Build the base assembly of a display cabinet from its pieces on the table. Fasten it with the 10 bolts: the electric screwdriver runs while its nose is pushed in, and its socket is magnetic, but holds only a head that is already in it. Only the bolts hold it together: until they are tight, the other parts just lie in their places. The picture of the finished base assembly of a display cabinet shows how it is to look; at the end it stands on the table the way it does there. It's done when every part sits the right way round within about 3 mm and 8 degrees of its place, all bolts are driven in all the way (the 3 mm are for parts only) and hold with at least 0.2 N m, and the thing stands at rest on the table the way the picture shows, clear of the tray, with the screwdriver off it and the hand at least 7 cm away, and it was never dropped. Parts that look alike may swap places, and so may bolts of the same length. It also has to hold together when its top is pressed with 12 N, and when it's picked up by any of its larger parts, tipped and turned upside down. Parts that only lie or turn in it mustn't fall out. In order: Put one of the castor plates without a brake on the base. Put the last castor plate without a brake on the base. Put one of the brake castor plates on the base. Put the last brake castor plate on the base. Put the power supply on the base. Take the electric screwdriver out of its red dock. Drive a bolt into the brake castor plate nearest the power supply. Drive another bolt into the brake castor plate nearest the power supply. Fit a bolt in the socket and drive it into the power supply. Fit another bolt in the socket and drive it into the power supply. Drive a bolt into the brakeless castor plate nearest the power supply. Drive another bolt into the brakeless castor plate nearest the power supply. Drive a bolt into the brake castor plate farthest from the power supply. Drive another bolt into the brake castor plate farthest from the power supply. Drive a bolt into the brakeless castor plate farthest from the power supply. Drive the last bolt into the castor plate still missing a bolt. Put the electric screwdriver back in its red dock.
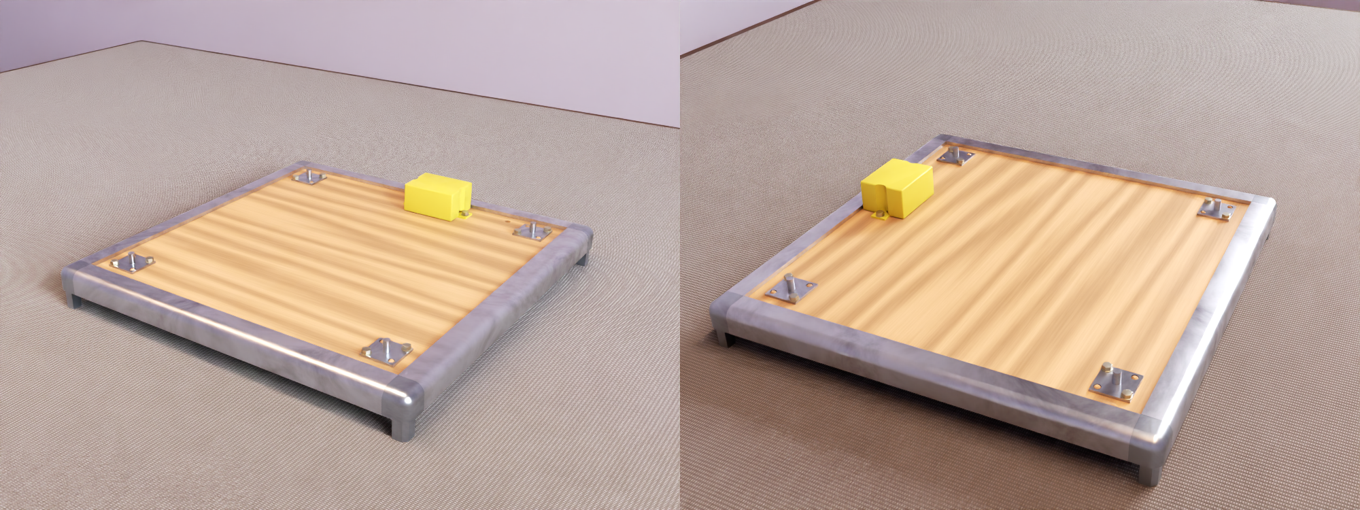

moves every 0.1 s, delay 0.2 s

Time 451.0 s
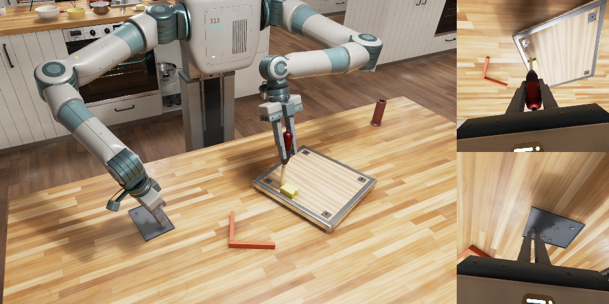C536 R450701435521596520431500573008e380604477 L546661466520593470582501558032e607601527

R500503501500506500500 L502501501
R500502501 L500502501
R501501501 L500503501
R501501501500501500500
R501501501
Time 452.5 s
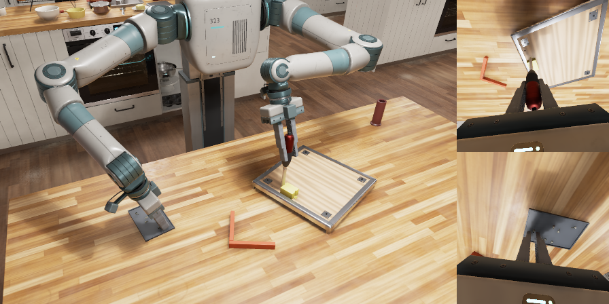C536 R450704435523596518438500578003e379605477 L547663466520593470582501558032e607602528

hold
R500499501500500500497
hold
hold
hold
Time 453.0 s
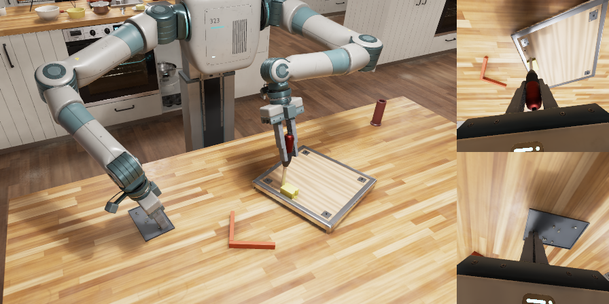C536 R450704435523596519438500578002e380605477 L547663466520593470582501558032e607602528

hold
hold
hold
hold
hold
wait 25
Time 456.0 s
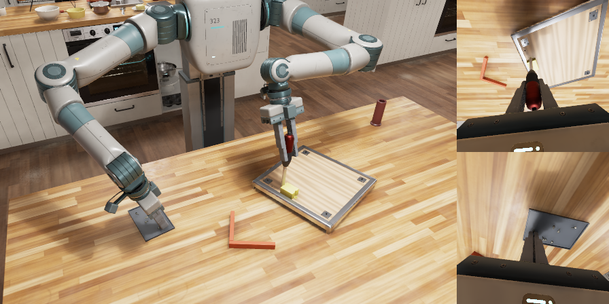C536 R450704435523595519438500578002e379605477 L547663466520593470582501558032e607602528

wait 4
R500494502 L500500501
R500488501 L500502501
R501475502499499500500 L500504501
R503464502499497499500 L500505502
R515464504498487497500
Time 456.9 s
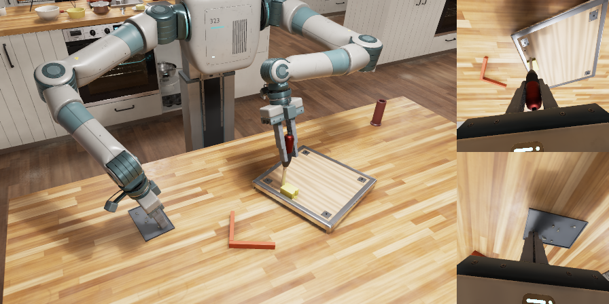C536 R450702435523596519438500578002e379605477 L547663466520594471582501558032e607602527

R529471505497474493500 L501505502
R545482507495461490500e527500482 L501504501500500500500
R554489508494453487500
R560493509492448485500 L501504501
R561496511492447483500
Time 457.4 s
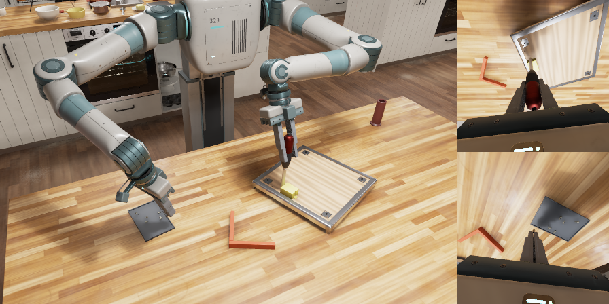C536 R459692436524595521419508558002e381602476 L547664466520593470582501558032e607602528

R562497511491447481500
R563496511491447480500
R563495512490447479500
R563495513489447479500
R563495512489448478500
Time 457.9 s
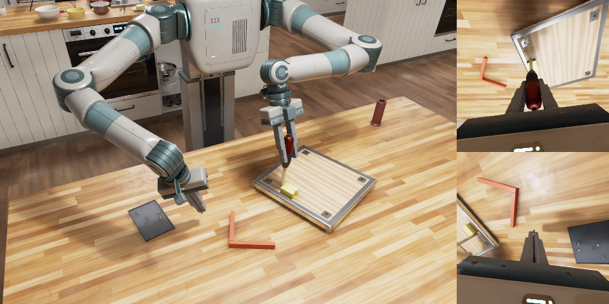C536 R482690439528591530406532490002e396606468 L547664466520593470582501558032e607602527

R563496512489449477500e551514487
R563496512489449476500 L501504502
R563495512488450475500
R564495513487450474500
R564495513487451474500
